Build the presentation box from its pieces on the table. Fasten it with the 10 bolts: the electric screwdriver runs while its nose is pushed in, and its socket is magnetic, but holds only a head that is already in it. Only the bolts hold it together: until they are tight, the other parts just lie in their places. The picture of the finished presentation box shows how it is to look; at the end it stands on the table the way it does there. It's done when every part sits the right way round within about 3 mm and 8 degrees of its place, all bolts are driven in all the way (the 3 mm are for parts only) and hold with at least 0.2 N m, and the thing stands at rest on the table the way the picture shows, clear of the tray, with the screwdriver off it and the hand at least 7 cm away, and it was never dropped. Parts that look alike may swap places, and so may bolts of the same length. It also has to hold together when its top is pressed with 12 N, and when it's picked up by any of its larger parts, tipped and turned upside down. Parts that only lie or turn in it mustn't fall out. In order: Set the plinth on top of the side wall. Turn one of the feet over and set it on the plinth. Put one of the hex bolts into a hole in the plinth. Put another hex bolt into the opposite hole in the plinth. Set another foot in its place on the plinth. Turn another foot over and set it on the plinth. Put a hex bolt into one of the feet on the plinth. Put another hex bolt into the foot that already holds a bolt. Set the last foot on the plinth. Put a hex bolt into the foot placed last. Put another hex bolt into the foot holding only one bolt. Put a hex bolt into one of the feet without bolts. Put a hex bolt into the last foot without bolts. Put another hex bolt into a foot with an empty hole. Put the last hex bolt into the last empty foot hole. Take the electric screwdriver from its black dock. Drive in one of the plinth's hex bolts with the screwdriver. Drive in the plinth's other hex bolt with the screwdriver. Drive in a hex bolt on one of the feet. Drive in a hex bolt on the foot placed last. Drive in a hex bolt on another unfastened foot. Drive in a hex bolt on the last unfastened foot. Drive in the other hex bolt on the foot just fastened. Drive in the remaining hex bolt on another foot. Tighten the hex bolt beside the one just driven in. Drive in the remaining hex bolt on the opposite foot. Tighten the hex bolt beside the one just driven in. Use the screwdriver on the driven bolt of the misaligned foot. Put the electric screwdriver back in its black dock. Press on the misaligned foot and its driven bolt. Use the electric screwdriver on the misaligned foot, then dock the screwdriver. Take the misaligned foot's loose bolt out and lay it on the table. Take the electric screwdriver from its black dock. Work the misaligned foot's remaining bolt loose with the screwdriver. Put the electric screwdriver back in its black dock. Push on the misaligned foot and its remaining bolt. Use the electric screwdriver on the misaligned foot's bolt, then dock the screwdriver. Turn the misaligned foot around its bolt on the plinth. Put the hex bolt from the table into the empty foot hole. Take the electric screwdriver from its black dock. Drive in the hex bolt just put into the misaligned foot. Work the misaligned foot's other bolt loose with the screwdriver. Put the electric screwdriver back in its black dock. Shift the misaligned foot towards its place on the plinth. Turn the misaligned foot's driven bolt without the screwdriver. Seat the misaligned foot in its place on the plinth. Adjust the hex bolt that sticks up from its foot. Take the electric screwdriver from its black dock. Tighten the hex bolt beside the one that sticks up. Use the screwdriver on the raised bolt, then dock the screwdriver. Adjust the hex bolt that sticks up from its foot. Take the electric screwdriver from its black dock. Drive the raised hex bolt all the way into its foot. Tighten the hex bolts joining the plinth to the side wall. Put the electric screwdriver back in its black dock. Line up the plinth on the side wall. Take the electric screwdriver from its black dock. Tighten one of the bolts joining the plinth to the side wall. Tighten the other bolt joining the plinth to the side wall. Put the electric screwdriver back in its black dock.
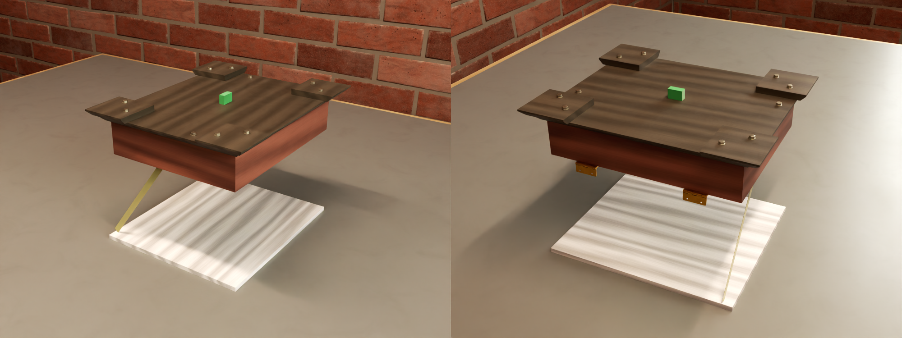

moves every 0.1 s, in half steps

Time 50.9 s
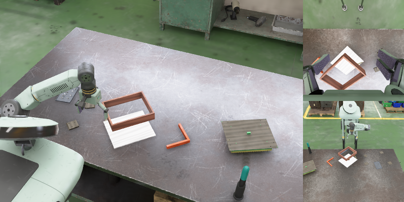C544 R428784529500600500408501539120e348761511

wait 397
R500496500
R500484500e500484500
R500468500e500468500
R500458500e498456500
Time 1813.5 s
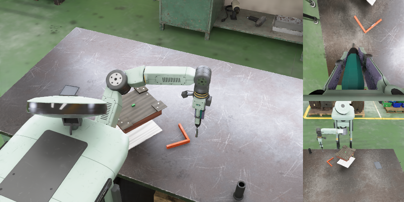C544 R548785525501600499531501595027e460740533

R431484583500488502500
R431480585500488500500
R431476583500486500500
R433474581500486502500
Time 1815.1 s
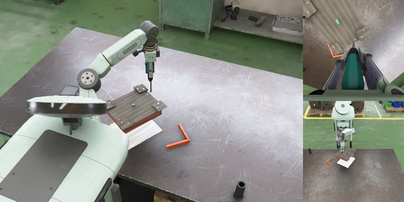C544 R492772593500600499484501599027e427742537

R456496552500470502500
R470494536502474500500
R482496523502480500500
R488496512500488500500
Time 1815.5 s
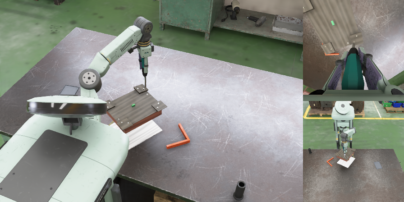C544 R486772600501600499468501595027e428742538

R497498505500494500500
hold
hold
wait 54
R498498498
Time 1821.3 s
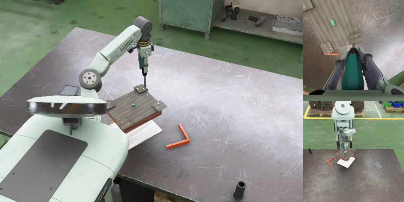C544 R486772600500600499467501594027e429742538

R496500499
R491500497
R491502497
R491502497
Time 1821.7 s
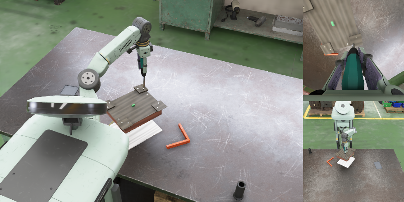C544 R485772600500600500467501594027e427742538

R495504497498500498500
R498504498
R498504500
hold
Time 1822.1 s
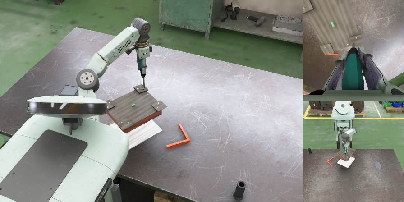C544 R484773600501600499467502594027e426743538

R500500498
hold
hold
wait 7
R500500500
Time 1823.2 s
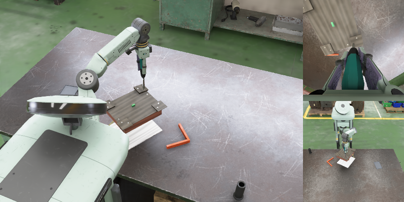C544 R484774600501600499467502594027e425743538

hold
hold
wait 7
R500500500
hold
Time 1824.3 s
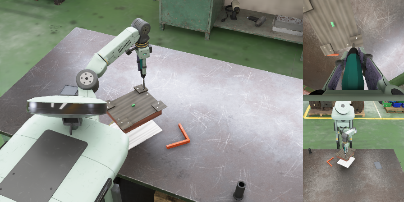C544 R484774600501600499467502594027e425743538

hold
hold
hold
hold
hold
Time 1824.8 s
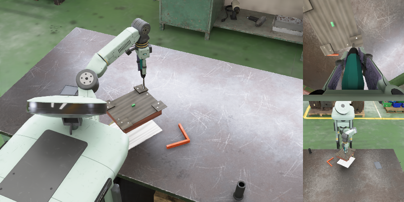C544 R484774600501600499467502594027e425743538

hold
hold
hold
hold
R500500500
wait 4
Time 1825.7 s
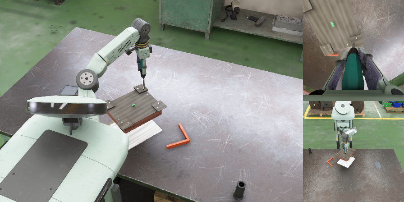C544 R484774600501600499467502594027e425743538

hold
hold
hold
hold
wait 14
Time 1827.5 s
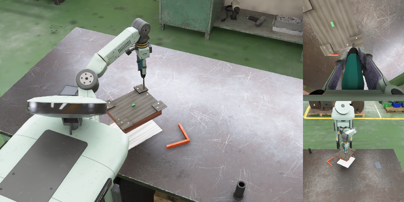C544 R484774600501600499467502594027e425743538

hold
hold
hold
hold
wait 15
